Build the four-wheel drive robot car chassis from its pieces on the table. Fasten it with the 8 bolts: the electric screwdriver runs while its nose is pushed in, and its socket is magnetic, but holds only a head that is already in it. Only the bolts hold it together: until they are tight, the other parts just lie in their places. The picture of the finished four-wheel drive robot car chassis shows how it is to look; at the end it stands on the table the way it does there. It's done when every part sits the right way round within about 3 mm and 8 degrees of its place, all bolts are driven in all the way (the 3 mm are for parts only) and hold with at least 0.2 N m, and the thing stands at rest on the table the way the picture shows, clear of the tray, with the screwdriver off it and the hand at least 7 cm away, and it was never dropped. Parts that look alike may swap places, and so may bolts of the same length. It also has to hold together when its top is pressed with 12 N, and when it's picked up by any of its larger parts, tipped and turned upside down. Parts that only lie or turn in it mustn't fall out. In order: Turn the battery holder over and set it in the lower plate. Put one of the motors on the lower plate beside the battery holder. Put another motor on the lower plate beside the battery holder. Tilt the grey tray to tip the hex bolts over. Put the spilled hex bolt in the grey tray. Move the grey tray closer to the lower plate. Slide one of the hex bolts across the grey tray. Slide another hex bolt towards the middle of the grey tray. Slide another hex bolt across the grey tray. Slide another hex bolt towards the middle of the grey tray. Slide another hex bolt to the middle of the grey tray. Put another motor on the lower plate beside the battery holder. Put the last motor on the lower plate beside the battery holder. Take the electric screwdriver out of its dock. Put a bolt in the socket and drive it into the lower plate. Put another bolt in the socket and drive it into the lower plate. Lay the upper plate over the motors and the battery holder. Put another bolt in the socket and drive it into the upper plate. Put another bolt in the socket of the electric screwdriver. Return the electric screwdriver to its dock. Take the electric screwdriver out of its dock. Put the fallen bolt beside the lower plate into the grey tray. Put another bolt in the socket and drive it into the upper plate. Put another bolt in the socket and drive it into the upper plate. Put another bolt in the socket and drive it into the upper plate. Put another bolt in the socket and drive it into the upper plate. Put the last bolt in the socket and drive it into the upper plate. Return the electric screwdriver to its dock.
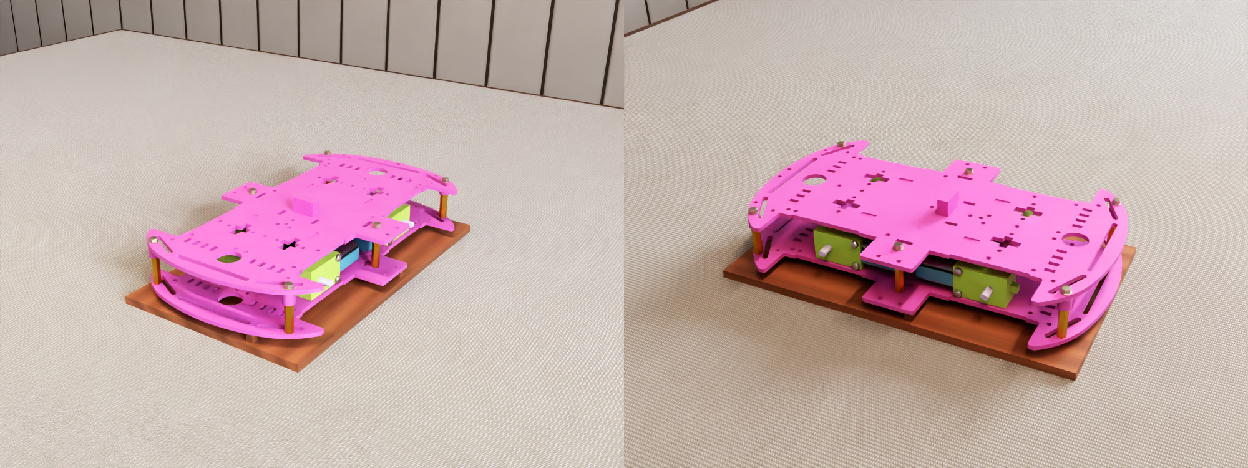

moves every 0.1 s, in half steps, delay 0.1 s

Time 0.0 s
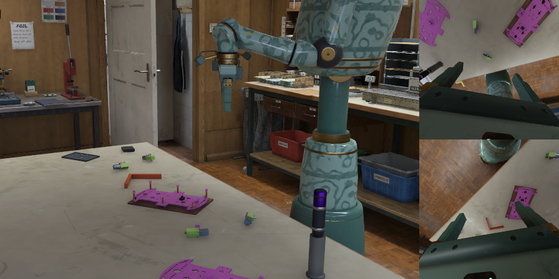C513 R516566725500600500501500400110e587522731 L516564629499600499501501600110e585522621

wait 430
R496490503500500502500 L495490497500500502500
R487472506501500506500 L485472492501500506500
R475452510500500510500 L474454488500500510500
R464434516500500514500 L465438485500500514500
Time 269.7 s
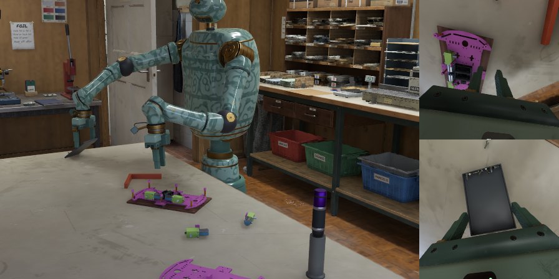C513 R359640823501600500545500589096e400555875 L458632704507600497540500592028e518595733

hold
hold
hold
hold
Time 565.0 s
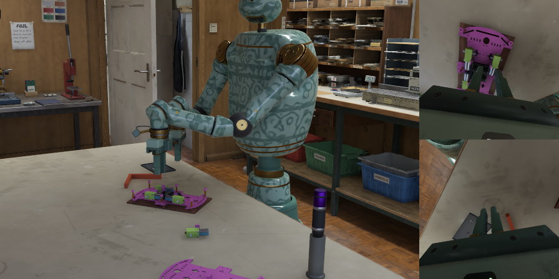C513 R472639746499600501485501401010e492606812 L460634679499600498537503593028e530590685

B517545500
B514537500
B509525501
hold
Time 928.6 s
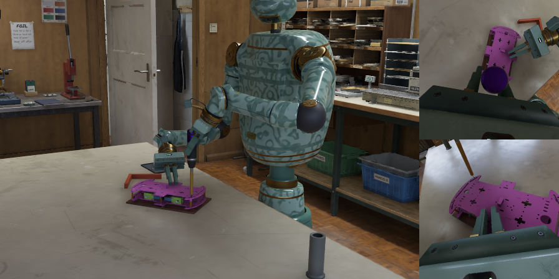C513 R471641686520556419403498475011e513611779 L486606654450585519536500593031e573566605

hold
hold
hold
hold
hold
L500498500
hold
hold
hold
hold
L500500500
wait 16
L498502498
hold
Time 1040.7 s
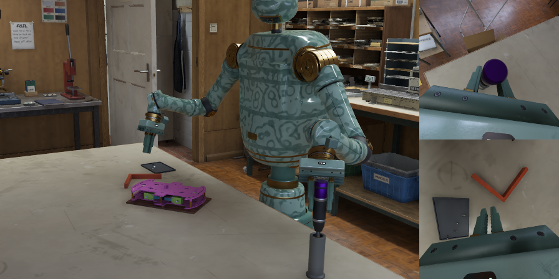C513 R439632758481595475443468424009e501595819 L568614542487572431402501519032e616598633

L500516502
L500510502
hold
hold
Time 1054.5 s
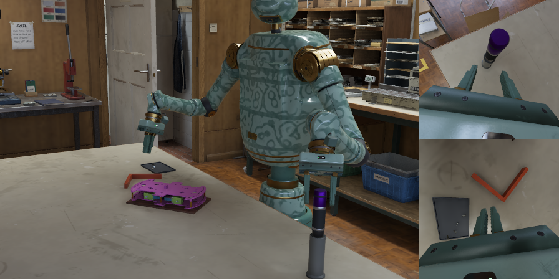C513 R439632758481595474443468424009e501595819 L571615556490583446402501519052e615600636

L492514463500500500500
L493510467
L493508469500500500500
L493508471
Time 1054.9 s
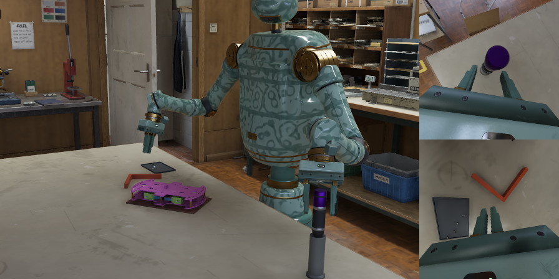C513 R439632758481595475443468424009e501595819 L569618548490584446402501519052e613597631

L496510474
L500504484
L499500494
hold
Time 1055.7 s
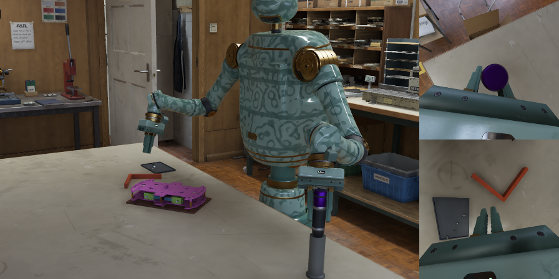C513 R439632758481595475443468424009e501595819 L568620543490584446402501519032e612596629

hold
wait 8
L500494500
L500478500
L500462500
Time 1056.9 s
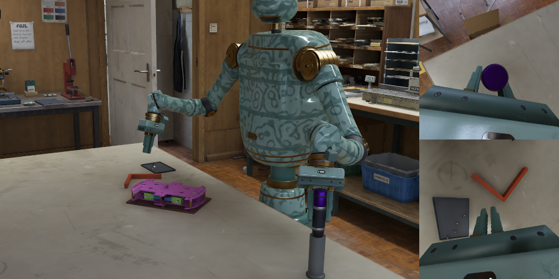C513 R439632758481595475443468424009e501595819 L569617543490584446402501519032e611596628

L500452500
L500444500
L500436500
L500428500
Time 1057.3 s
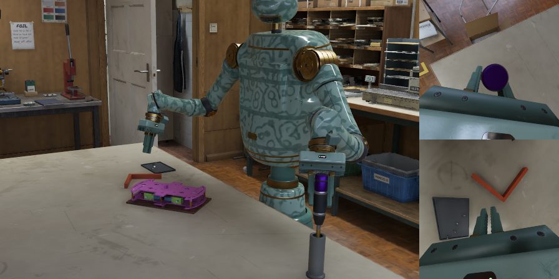C513 R439632758481595475443468424009e501595819 L568604543490584446402501519032e610593624

L500422500
L500428500
L502444500
L500464500
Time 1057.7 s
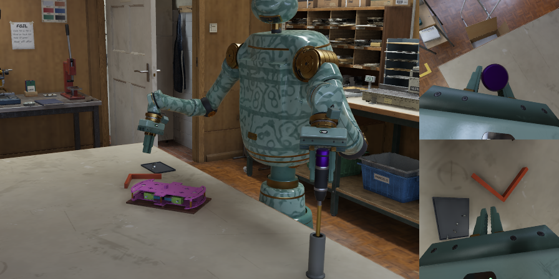C513 R439632758481595475443468424009e501595819 L568591543490584446402501519032e607588619

L500482500
hold
hold
hold
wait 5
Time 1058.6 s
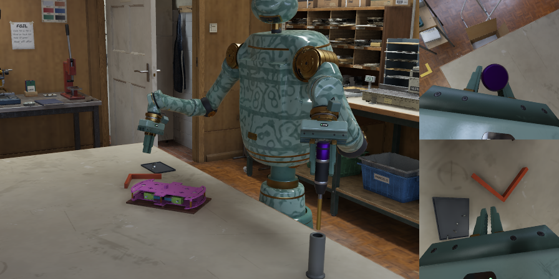C513 R439632758481595475443468424009e501595819 L568590543490584446402501519032e607588618

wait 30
R502500498
R509504482504498497500
R519508463508498497500
R526512443509496495500
R530516433509496493500
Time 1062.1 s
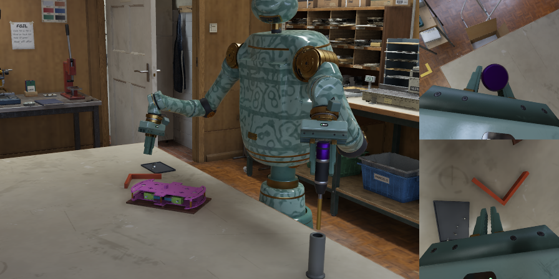C513 R443634750484596479444474422009e498597814 L568590543490584446402501519032e607588618

R532516428511496492500
R533514426513494492500e483518428
R533512426511494492500
R533512426511496492500
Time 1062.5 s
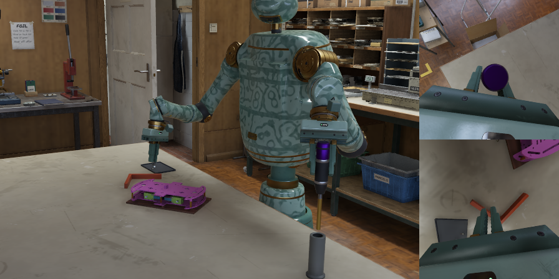C513 R450638733491599487446484418009e494600799 L568590543490584446402501519032e607587618

R533514426513496492500
R531514426511494494500
R530512429511494494500
R527510437509496493500
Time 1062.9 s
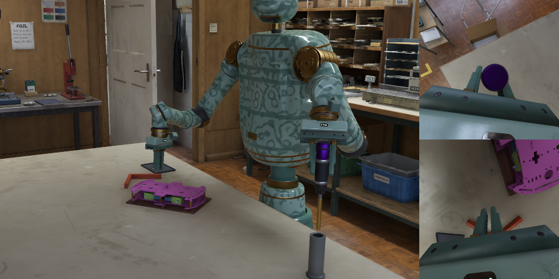C513 R456641719496600495448494415009e491601781 L568590543490584446402501519032e607587618

R519508453507498495500
R512506470504498497500
R506502487
hold
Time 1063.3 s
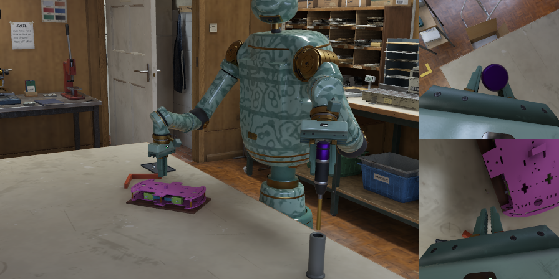C513 R459643709499600501449500414009e491600773 L568590543490584446402501519032e607587618

R500498500500500500500
hold
hold
hold
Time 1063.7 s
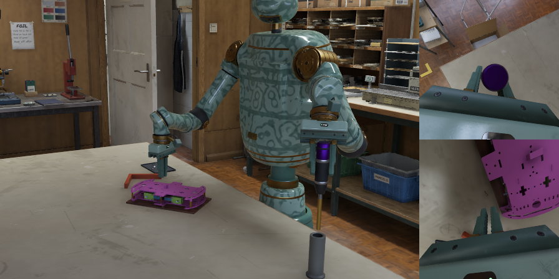C513 R459642709499600501449500414009e491600773 L568590543490584446402501519032e607587618

hold
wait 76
R506496499500488500505
R514492496500468500500
R519488491500454500500
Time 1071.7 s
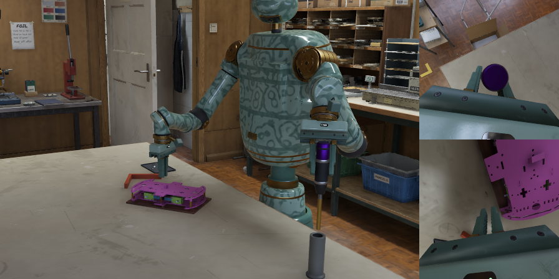C513 R461641708499600501464500407014e491600773 L568590543490584446402501519032e607587618

R523486488500446500500
R521484489500448500500
R519486491500456500500
R514490496500470500500
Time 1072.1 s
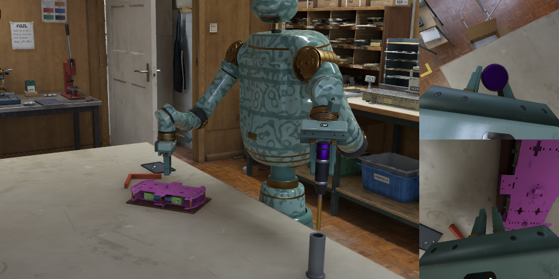C513 R465639707499600500497500400014e489599773 L568590543490584446402501519032e607587618

hold
R500498500500498498500
hold
hold
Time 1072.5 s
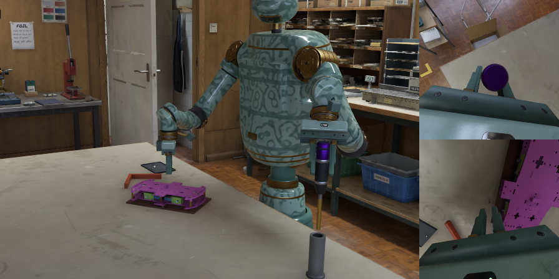C513 R466638706500600500503500400014e489599772 L568590543490584446402501519032e607587618

hold
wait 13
R502508502e510508498
R502524502
R502536502
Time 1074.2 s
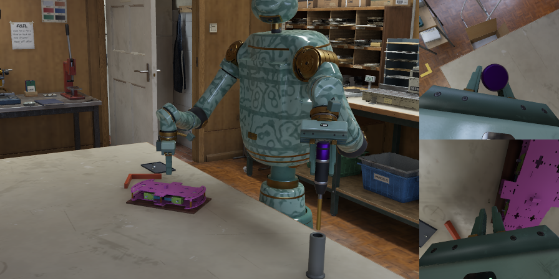C513 R466641706500600500502500400014e491600772 L568590543490584446402501519032e607588618

R500542500
R500544500
R500544502
R498540502
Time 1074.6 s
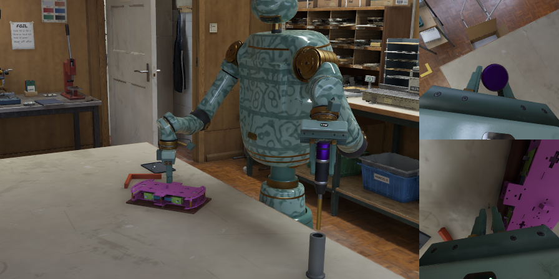C513 R466651706500600501502501400014e493602772 L568590543490584446402501519032e607588618

R498528500
R500518500
R502514500
R502510502
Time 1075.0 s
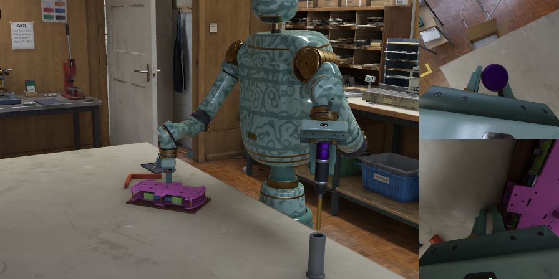C513 R466655706500600500502500400014e494602772 L568590543490584446402501519032e607588618

R502504502
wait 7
R502502502
R502500502500500500497
R502498502
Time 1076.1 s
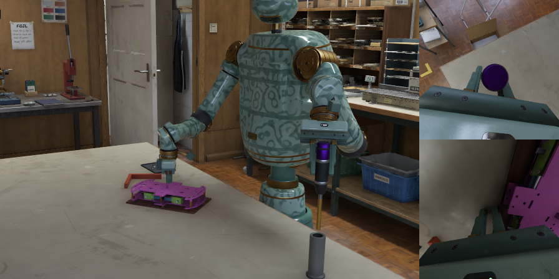C513 R466656706499600500502500400013e494602772 L568590543490584446402501519032e607588618

R502498502500500500497
R500498502500500500497
hold
R500500500500500500497
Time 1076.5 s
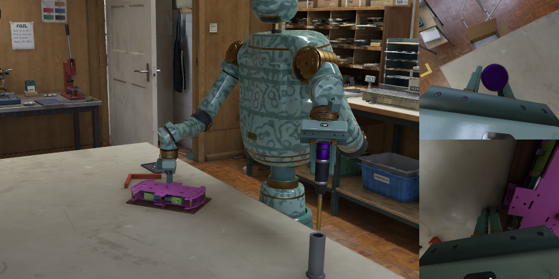C513 R466656706499600500502500400007e494602772 L568590543490584446402501519032e607588618

hold
hold
R500496500
R500486500
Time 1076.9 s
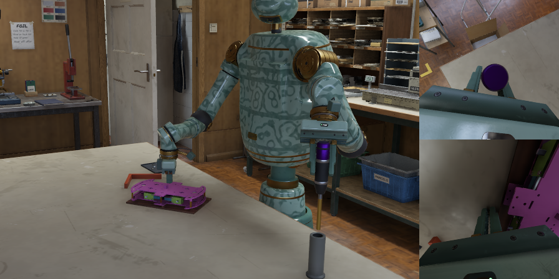C513 R466656706499600500502500400006e494602772 L568590543490584446402501519032e607588618

R500474502
R498464502
R498456502
R500450502
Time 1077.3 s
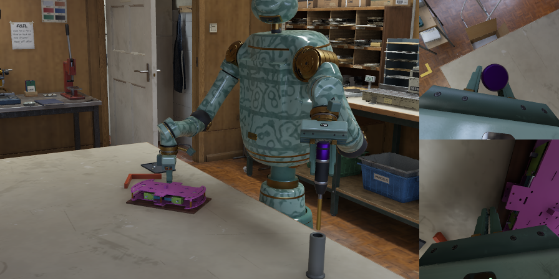C513 R466649706499600500502500400006e493601773 L568590543490584446402501519032e607588618

R500446502
R500454500
R500468500
R500482502
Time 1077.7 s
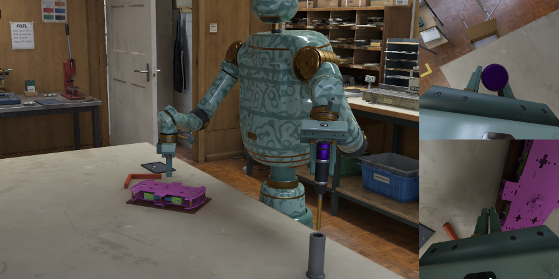C513 R466639706499600500502500400006e491600772 L568590543490584446402501519032e607588618

hold
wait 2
R500500500
hold
hold
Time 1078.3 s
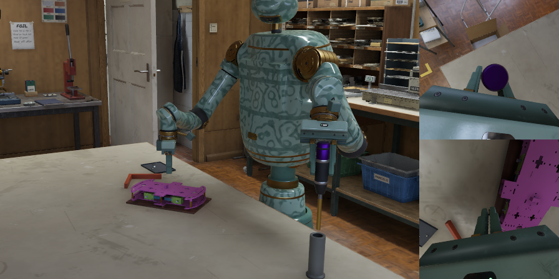C513 R466638706499600500502500400006e490600772 L568590543490584446402501519032e607588618

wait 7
R499500508
R494504527
R487508550
R483510571
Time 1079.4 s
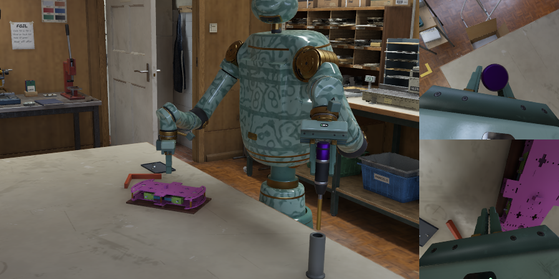C513 R464639712499600500502500400006e490600777 L568590543490584446402501519032e607588618

R479512586 L500496502
R475514591e511500575
R475514591
R475514591
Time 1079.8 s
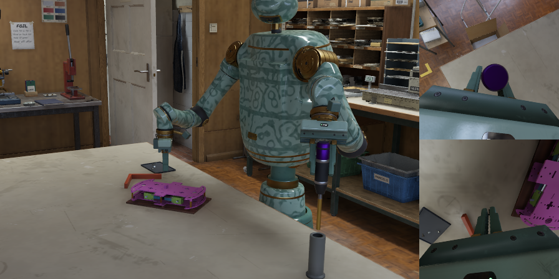C513 R460641729499600500502500400006e492600794 L568589543490584446402501519032e607587618

R476514593
R477514590e516488566
R477514588
R477516588
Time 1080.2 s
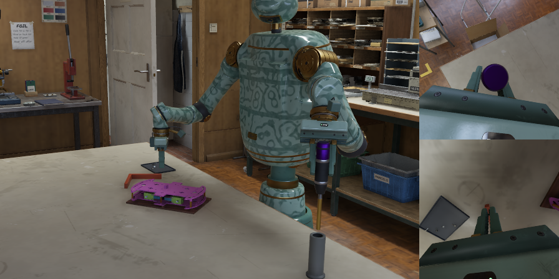C513 R454645749499600500502500400006e495597810 L568590543490584446402501519032e607587618

R479516586
R480516582e519484546
R482520569
R491528544
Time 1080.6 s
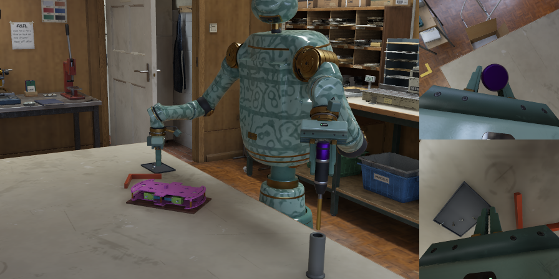C513 R450648768499600500502500400006e499593820 L568589543490584446402501519032e607587618

R495530521
R499524506
R500516502
R502508502
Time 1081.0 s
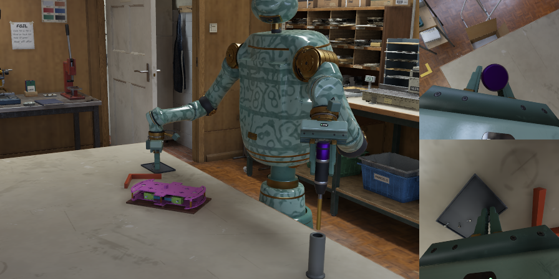C513 R448655772499600500502500400006e501594820 L568590543490584446402501519032e607587618

R502502502500500500507
hold
hold
hold
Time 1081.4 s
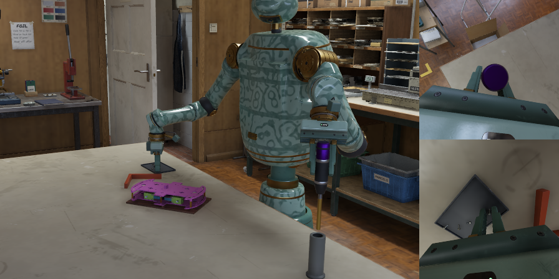C513 R449655772500600500502500400013e501594820 L568590543490584446402501519032e607587618

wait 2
R500496500
R500488500
R500480500
R500480500
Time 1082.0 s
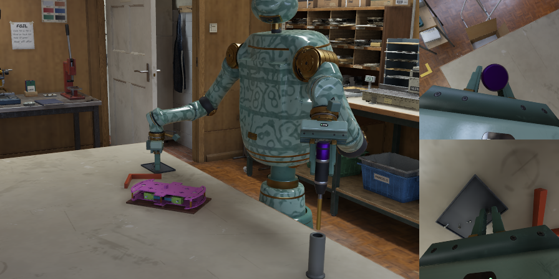C513 R449652772499600500502500400013e501593821 L568590543490584446402501519032e607587618

R502486500
hold
R500498502
hold
hold
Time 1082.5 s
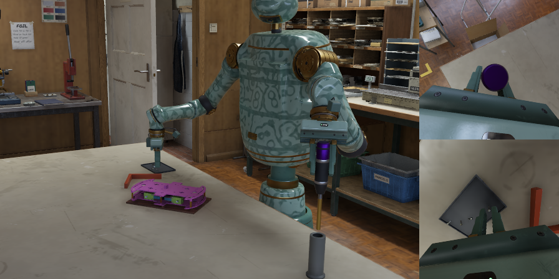C513 R449651772500600500502500400013e500593822 L568590543490584446402501519032e607587618

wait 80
R501500504500508500500 L495498509
R498498510500526500500 L484498529500502502500
R495496517500544500503 L471500551502506502500
R495496523500554500500e511504504 L462502569505510503500
